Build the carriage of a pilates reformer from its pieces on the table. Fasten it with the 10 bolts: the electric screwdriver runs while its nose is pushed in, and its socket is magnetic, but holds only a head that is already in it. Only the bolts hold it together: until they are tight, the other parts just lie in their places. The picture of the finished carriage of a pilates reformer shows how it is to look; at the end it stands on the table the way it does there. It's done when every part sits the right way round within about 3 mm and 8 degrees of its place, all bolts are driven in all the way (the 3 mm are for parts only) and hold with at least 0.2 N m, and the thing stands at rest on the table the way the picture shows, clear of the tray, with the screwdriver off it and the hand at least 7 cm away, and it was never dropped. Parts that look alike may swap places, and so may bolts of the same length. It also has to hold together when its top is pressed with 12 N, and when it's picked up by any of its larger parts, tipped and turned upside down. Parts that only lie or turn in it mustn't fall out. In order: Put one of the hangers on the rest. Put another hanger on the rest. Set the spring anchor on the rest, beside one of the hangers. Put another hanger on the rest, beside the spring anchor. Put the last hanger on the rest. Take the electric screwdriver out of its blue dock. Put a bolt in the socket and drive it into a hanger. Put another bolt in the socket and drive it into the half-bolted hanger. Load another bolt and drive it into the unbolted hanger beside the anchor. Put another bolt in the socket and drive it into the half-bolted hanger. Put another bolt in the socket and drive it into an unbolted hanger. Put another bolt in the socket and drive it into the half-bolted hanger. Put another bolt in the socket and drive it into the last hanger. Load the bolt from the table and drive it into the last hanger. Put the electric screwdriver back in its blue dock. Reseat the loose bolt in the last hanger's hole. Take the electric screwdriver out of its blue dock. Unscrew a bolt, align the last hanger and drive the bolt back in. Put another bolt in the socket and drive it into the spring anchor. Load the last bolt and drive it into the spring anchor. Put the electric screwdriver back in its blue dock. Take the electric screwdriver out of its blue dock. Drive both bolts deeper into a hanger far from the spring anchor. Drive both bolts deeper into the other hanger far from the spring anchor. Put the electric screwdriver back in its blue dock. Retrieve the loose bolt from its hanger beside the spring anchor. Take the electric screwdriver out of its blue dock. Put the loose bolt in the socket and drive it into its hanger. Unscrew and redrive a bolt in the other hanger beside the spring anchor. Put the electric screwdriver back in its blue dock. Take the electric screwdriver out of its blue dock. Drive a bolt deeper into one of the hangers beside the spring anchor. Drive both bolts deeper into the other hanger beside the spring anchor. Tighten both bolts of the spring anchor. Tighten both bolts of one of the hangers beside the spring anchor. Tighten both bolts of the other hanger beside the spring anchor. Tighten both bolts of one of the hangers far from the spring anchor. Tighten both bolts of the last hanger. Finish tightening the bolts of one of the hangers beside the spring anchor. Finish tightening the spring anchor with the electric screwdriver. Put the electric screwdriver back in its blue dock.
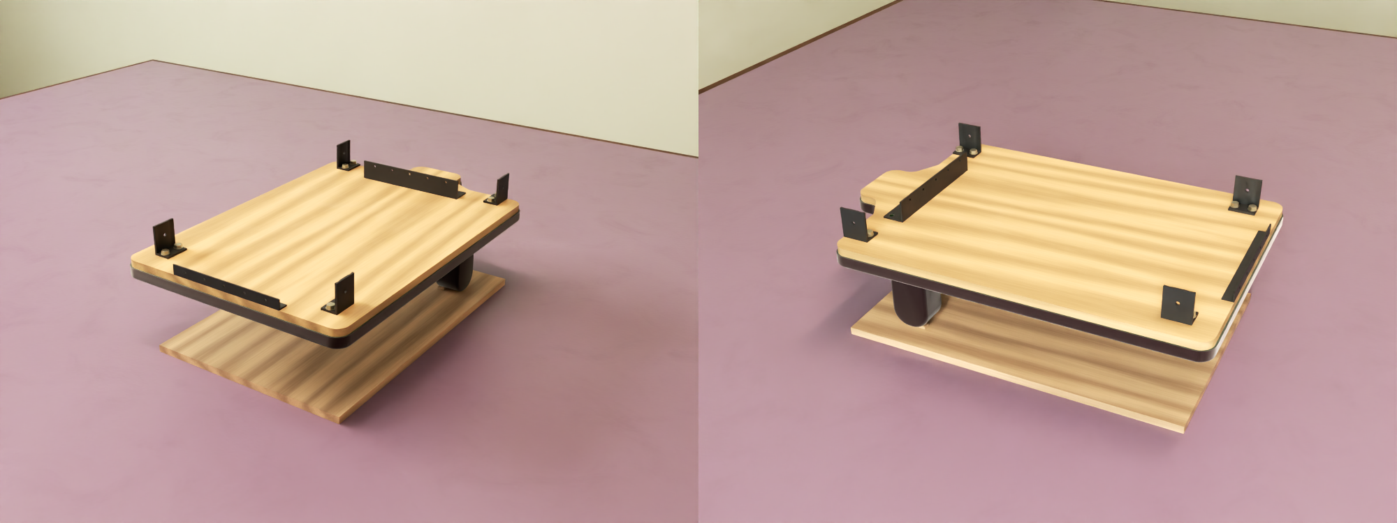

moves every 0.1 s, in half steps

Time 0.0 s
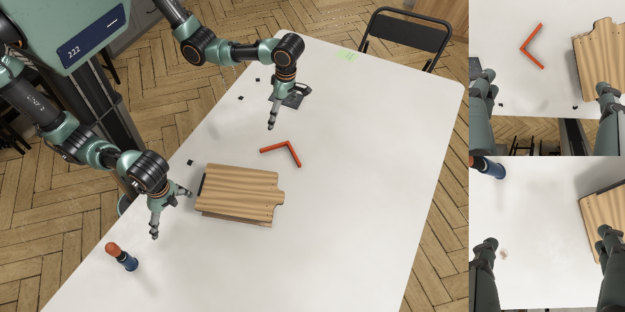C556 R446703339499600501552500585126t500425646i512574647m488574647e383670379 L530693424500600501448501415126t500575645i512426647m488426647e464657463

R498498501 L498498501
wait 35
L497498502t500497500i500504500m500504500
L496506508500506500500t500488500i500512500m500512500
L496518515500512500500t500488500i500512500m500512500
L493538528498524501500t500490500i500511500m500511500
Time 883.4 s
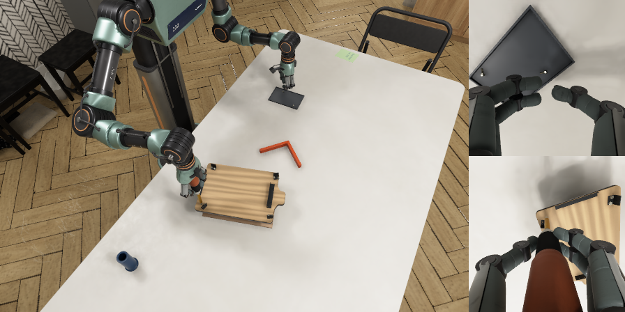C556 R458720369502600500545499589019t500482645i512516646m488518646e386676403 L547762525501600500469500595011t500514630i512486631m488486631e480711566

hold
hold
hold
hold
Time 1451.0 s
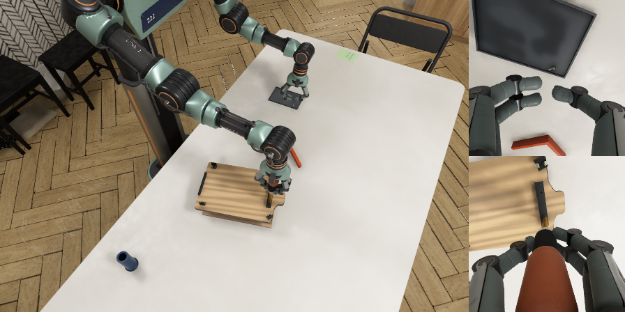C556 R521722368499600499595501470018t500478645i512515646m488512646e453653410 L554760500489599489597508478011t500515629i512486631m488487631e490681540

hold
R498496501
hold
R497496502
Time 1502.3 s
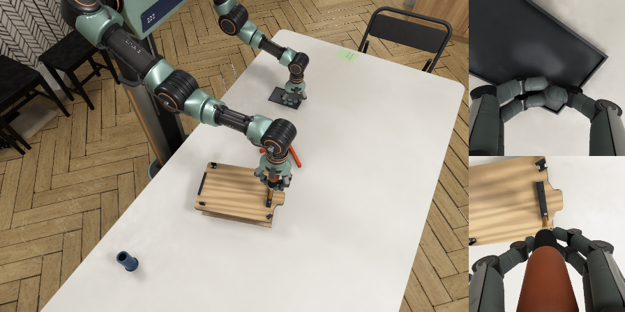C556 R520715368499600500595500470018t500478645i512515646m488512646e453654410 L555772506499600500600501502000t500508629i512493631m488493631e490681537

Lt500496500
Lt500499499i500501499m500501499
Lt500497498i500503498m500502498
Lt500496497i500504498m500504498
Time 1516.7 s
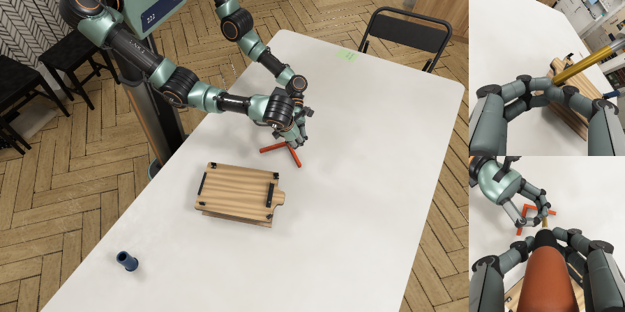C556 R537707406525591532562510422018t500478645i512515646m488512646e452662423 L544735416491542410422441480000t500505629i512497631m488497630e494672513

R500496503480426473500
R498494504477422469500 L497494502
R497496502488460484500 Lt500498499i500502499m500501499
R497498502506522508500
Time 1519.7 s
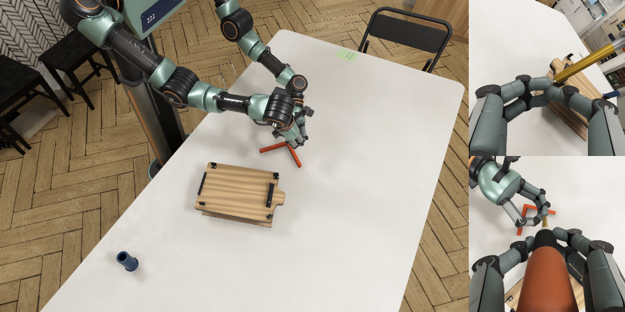C556 R537706405525592531558512419018t500478645i512515646m488512646e452662423 L544735416491542410422441480000t500505629i512496631m488497630e494672513

R496496501
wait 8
R497494502
R496492501
R497492500
R497492500
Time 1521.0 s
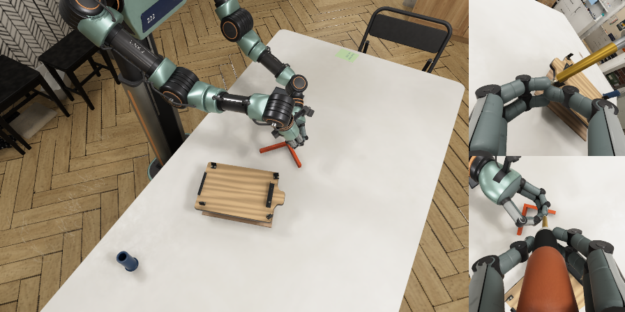C556 R537705405525592531558512419018t500478645i512515646m488512646e452662422 L544735416491542410422441480000t500505629i512496631m488497630e494672513

R497490500
R496488498
R495488496
R494490499
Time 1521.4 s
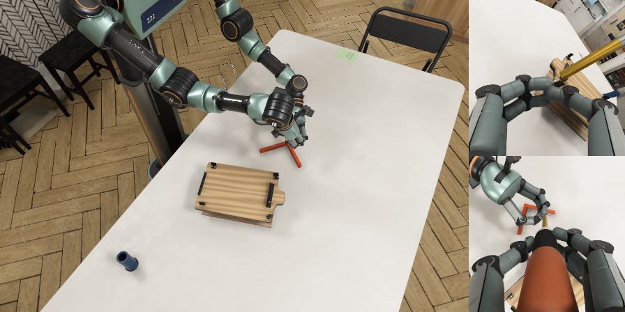C556 R536704404525592531558512419018t500478645i512515646m488512646e452662422 L544735416491542410422441480000t500505629i512496631m488497630e494672513

hold
hold
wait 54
R498498501
R501500504
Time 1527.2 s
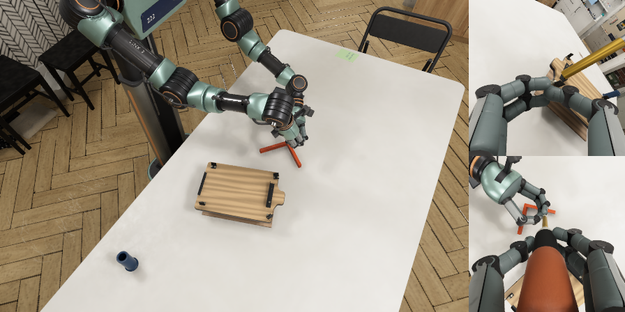C556 R536704404525592531558512419018t500478645i512515646m488512646e452662422 L544735416491542410422441480000t500505629i512496631m488497630e494672513

R502504506
R500504507
R499504506
hold
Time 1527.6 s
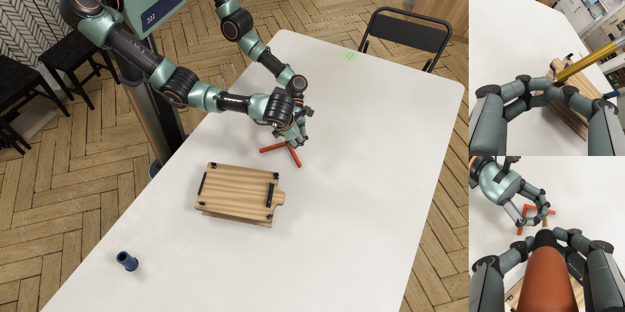C556 R537705405525592531558512419018t500478645i512515646m488512646e452662423 L544735416491542410422441480000t500505629i512496631m488497630e494672513

R498500504
R498500504
R498502504
R498502504m500475486
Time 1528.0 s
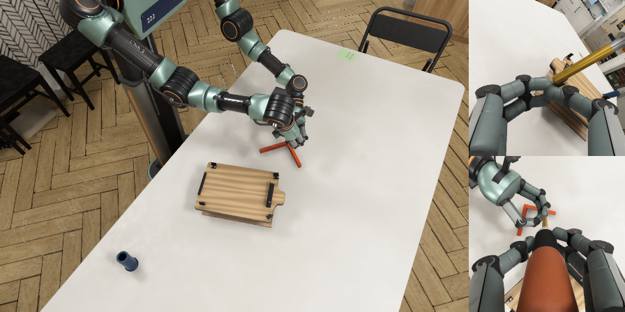C556 R537706406525592531558512419018t500478645i512515646m488512646e452662423 L544735416491542410422441480000t500505629i512496631m488497630e494672513

R498502504
hold
R500498503495482494500 Lm500503498
R501498502486450481500 Lm500502499
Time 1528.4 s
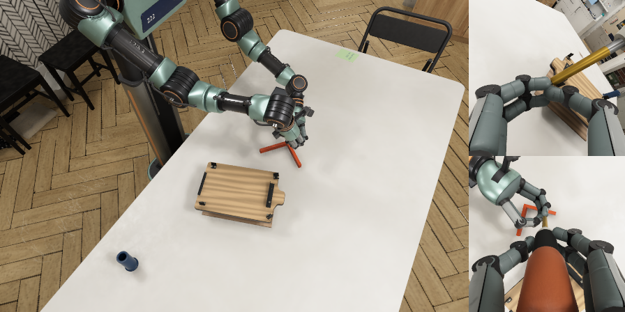C556 R537707406525592531562510422018t500478645i512515646m488512646e452662423 L544735416491542410422441480000t500505629i512496631m488497630e494672513

R501498502480428473500
R500496503479422471500i500474487m500475487
R497496502487456482500 Lm500503499
R497498502504516505500
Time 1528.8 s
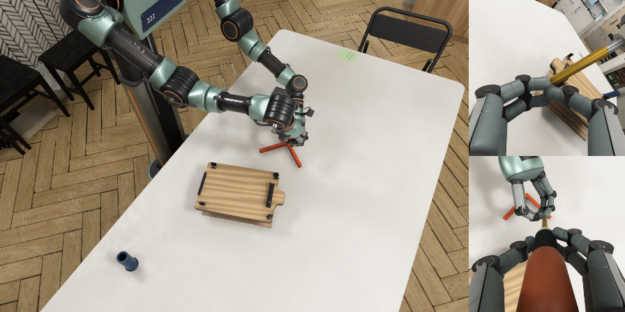C556 R538707406526591532589489457018t500478645i512515646m488512646e452662423 L544735416491542410422441480000t500505629i512496631m488497630e494672513

R495500504517562523500
R497498502521578529500 Li500504498
R497498502523580531500 Lt500497498m500503498
R495498504523582531500
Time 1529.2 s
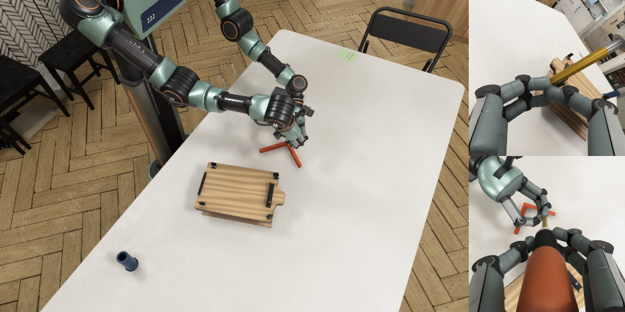C556 R538707406525592531558512419018t500478645i512515646m488512646e452662423 L544735416491542410422441480000t500505629i512496631m488497630e494672513

R494498502523582531500
R494498502521580529500 Lt500498499m500502499
R497498502512542516500
R497498502495482494500
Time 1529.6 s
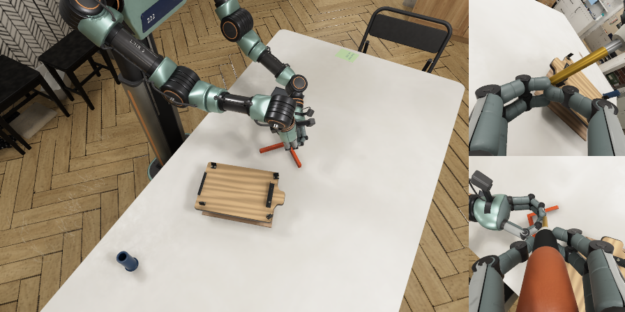C556 R537707406523592532510530405018t500478645i512515646m488512646e452662423 L544735416491542410422441480000t500505629i512496631m488497630e494672513

R500498503483438477500
R500496503480422470500 Lt500498498
R498494501484436475500
R497492500490466487500
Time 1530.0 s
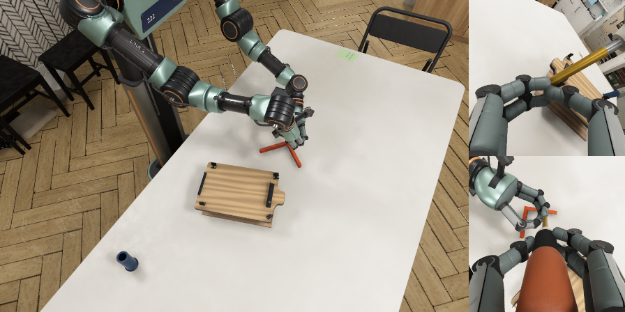C556 R537707406525591532555514417018t500478645i512515646m488512646e452662423 L544735416491542410422441480000t500505629i512496631m488497630e494672513

Li500503499
R497492500
R497492500
Li500502499
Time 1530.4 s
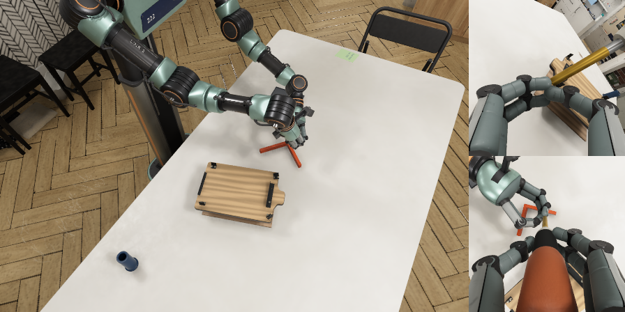C556 R537707406525592532558512420018t500478645i512515646m488512646e452662423 L544734416491542409422441480000t500506629i512497631m488497630e494672513

hold
hold
hold
hold
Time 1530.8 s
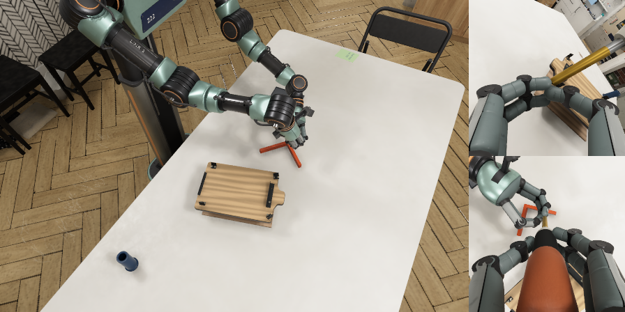C556 R537707406525592532558512420018t500478645i512515646m488512646e452662423 L544734416491542410422441480000t500506629i512497631m488497630e494672513

hold
hold
hold
hold
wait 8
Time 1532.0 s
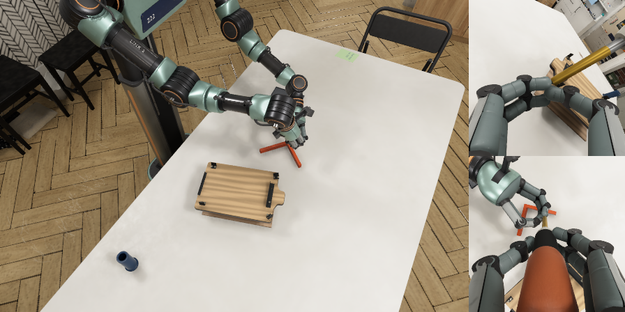C556 R537707406525592532558512420018t500478645i512515646m488512646e452662423 L544735416491542410422441480000t500506629i512497630m488497630e494672513

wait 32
Lt500500499i500499499m500499499
Lt500505500i500494500m500493500
Lt500508500i500490500m500490500
Lt500508501i500490501m500491501
hold
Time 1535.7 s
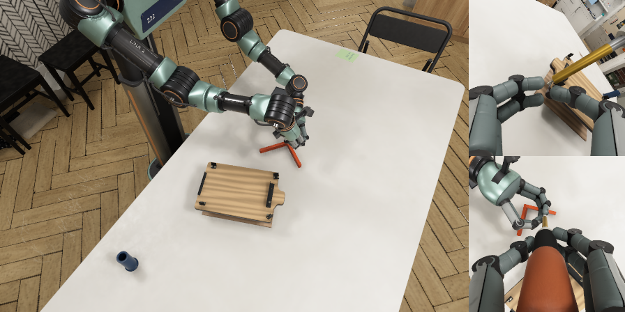C556 R537706405525592532558512420018t500478645i512515646m488512646e452662422 L544735416491542410422441480008t500513629i512488631m488488630e494672513

Li500497500
hold
L496496501
R496492501 L494498505504506495500
R492490496498500501500 L491500512510514490500
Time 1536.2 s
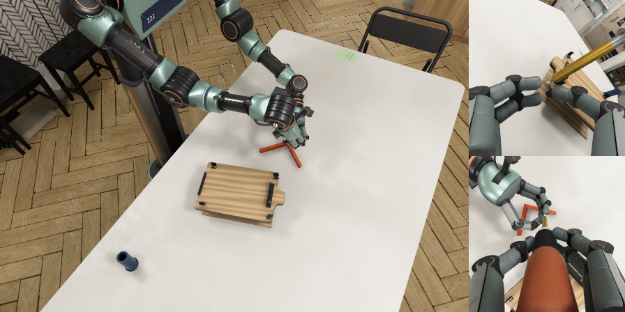C556 R537706405525592532558512420018t500478645i512515646m488512646e452662423 L543735417490543411420442481011t500515630i512486631m488487631e494672513

R487492485494502505500 L489506523519526481500
R481498471487502510500 L491512534528534474500
R471508454479502515500 L496518552538542467500
R463518443474502522500 L503520568545544464500
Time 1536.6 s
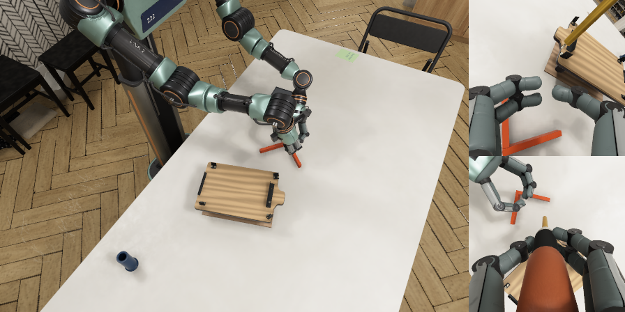C556 R533708398517596521556508418018t500478645i512515646m488512646e452661422 L542739425479565426408462493011t500515630i512486631m488487631e495671513

R458524437469502525500 L515518578551542465500
R460524435469502525500 L526516585552534469500
R463522443472502523500 L538508591553528471500
R471518457477502517500 L544500590553524474500
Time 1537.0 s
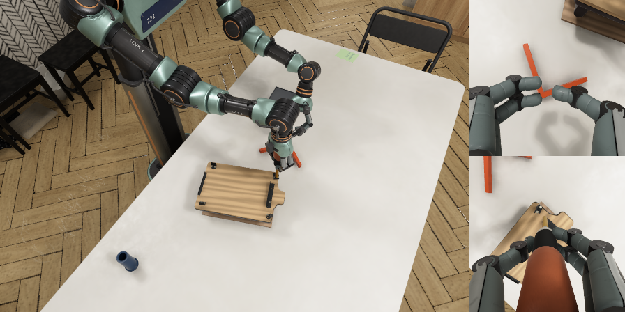C556 R525713385501600502554501416018t500478645i512515646m488512646e454659420 L549743443483590459402483505011t500515630i512486631m488487631e496671513

R481512474486500511500 L548488589551518475500
R488508487 L546482586548512474500
L539480580543508478500
L534480567537506483500
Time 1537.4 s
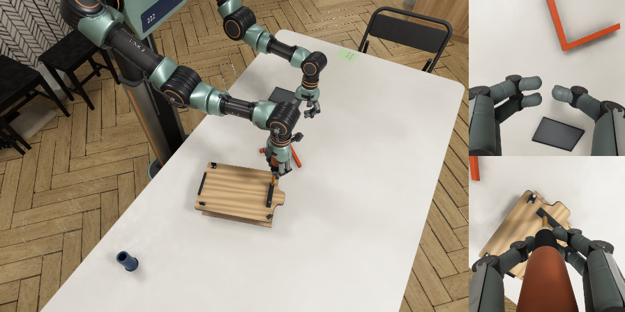C556 R523715382497600498554499416018t500478645i512515646m488512646e454659419 L558740460496599490401497511011t500515630i512486631m488487631e496670512

R497496502 L526482548526502488500
L517488533517502493500
L505494516
L500496507503500498500
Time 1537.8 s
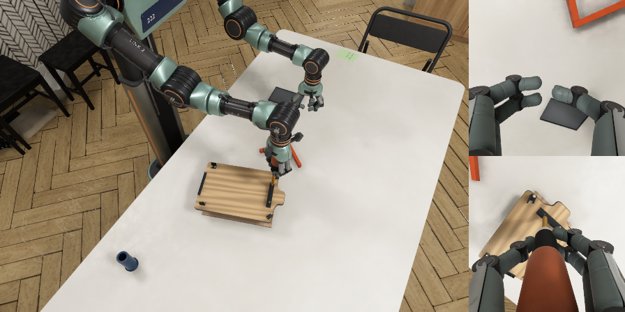C556 R523715382497600498554499416018t500478645i512515646m488512646e454659419 L562738466500600501401500512011t500515630i512486631m488487631e497669512

hold
hold
hold
hold
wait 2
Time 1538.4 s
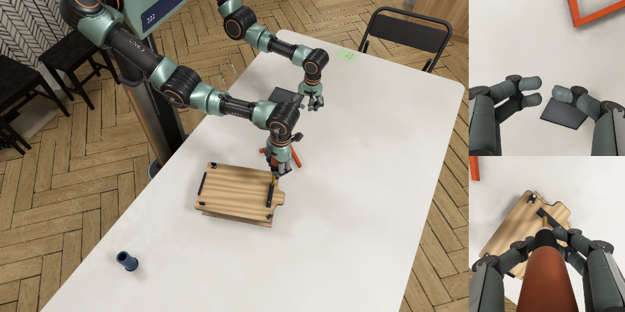C556 R523715382497600498554499416018t500478645i512515646m488512646e454659419 L562738466501600501401501511011t500515630i512486631m488487631e497669512

hold
hold
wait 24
R497498502
R498504501
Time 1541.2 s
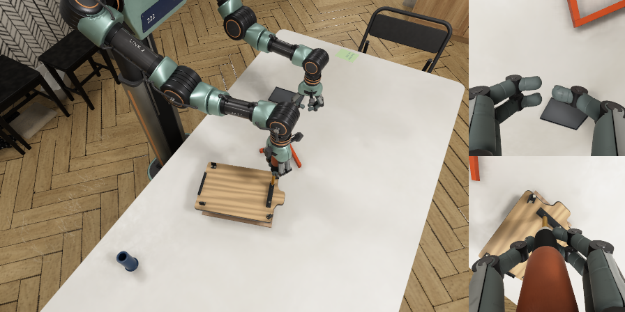C556 R523715382498600498554499416018t500478645i512515646m488512646e454659419 L562738466501600501401501511011t500515630i512486631m488487631e497669512

R498510501
R497514500
R497514500
R496512501
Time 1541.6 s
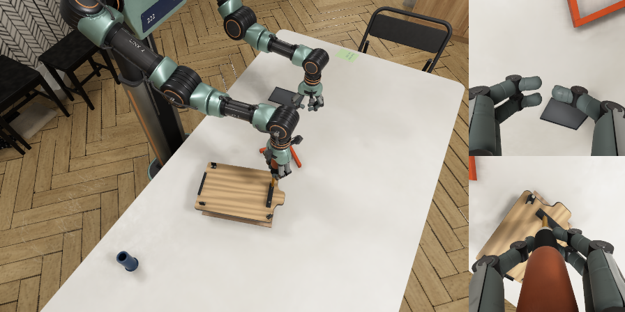C556 R523719382497600498554500416018t500478645i512515646m488512646e454659419 L562738466501600501401501511011t500515630i512486631m488487631e497669512

R497504502
hold
hold
hold
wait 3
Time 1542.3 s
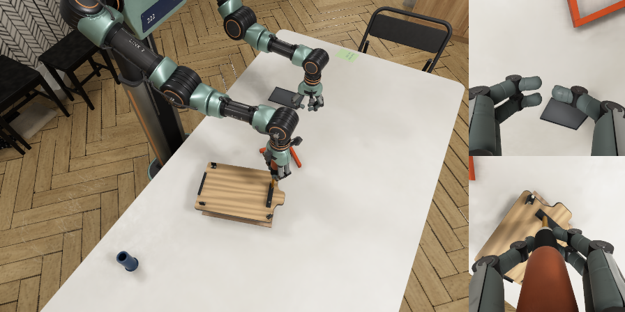C556 R523720382498600498554499416018t500478645i512515646m488512646e454659419 L562738466501600501401501511011t500515630i512486631m488487631e497669512

hold
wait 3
R498496501
hold
hold
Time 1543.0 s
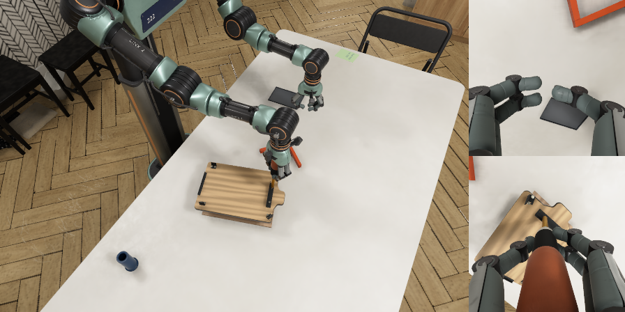C556 R523720382497600498554499416018t500478645i512515646m488512646e454658419 L562738466501600501401501511011t500515630i512486631m488487631e497669512

hold
hold
hold
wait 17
R495498504
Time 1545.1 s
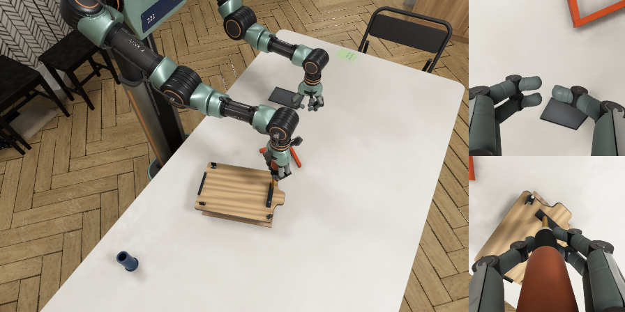C556 R523720382498600498554499416018t500478645i512515646m488512646e454658419 L562738466501600501401501511011t500515630i512486631m488487631e497669512

R495500504
R495500504
R497500502
R497500502
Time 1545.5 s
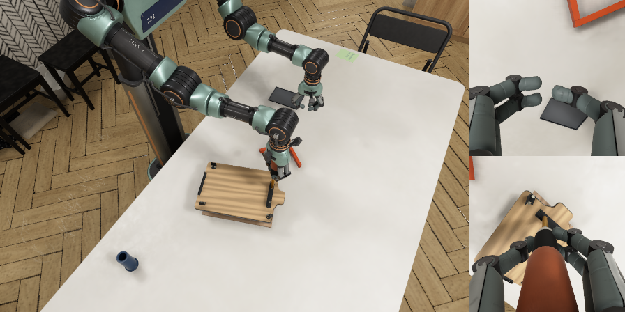C556 R523721382497600498554499416018t500478645i512515646m488512646e453659419 L562738466501600501401501511011t500515630i512486631m488487631e497669512

R498500501
hold
R497496502
hold
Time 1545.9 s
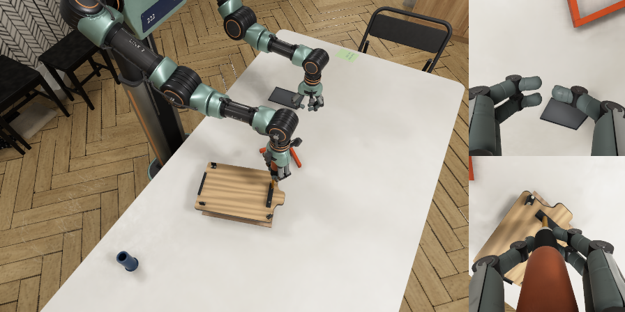C556 R523722382497600498554499416018t500478645i512515646m488512646e454659419 L562738466501600501401501511011t500515630i512486631m488487631e497669512

R495498504
R497498502
R498498501
hold
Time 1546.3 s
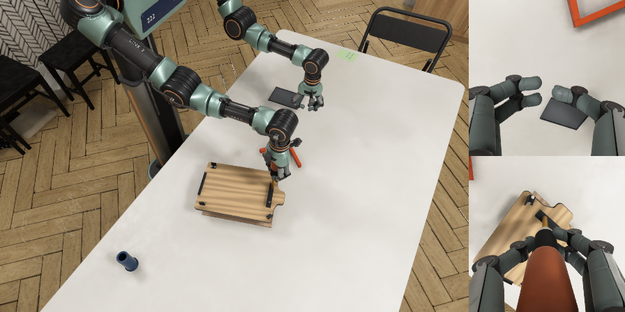C556 R523722382498600498554499416018t500478645i512515646m488512646e453659419 L562738466501600501401501511011t500515630i512486631m488487631e497669512

R497496502
hold
R497498502
hold
R497496502
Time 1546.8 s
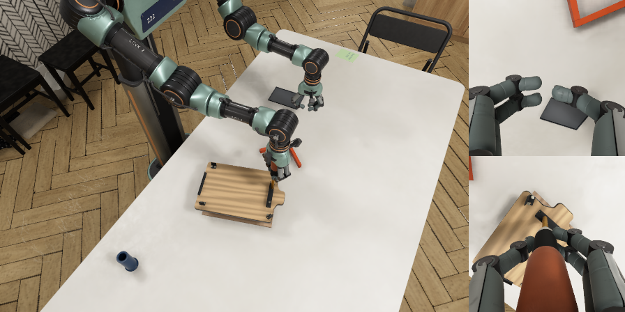C556 R523722382498600498554499416018t500478645i512515646m488512646e454659419 L562738466501600501401501511011t500515630i512486631m488487631e497669512

hold
hold
hold
hold
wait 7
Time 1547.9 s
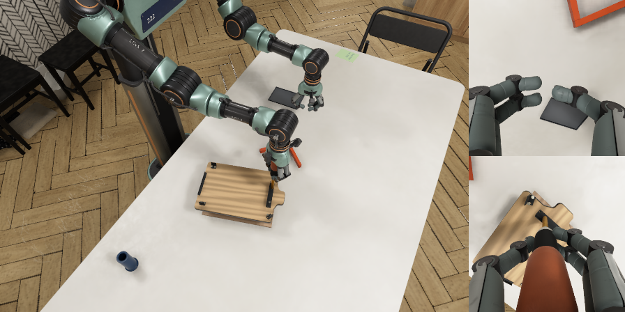C556 R523722382498600497554499416018t500478645i512515646m488512646e453659419 L562738466501600501401501511011t500515630i512486631m488487631e497669512

hold
hold
hold
hold
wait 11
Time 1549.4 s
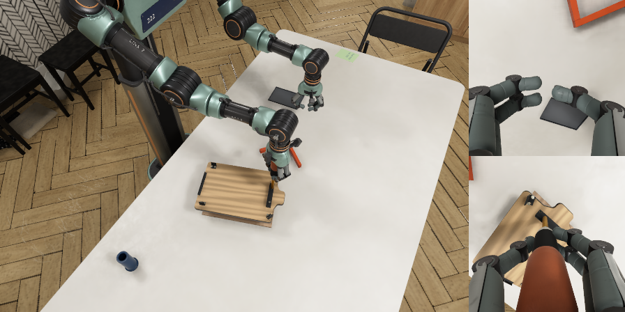C556 R523722382498600497554499416018t500478645i512515646m488512646e453659419 L562738466501600501401501511011t500515630i512486631m488487631e497669512

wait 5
R497496502
R497498502
R497500502
R498500501
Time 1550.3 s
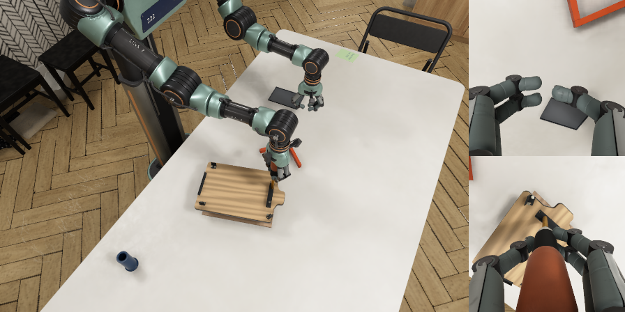C556 R523723382497600497554499416018t500478645i512515646m488512646e453659419 L562738466501600501401501511011t500515630i512486631m488487631e497669512

hold
hold
hold
hold
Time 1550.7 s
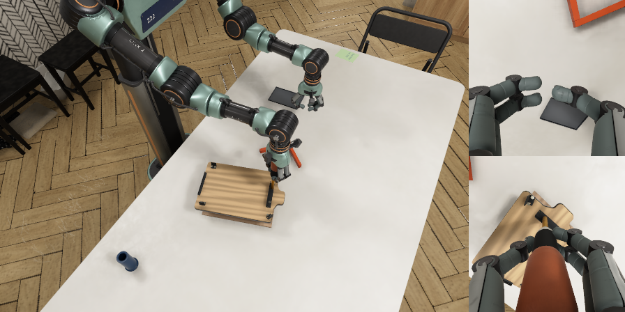C556 R523723382497600498554499416018t500478645i512515646m488512646e454658419 L562738466501600501401501511011t500515630i512486631m488487631e497669512

hold
Rm500476488
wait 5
R497496502
hold
hold
